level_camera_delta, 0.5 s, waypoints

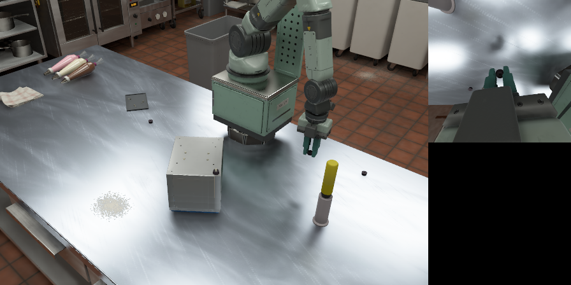R 313 769 1071, 0 100 0, -86 0 52, 18. Camera 892, 0 57 82, 100 0 0

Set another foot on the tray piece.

R324433488500558500482
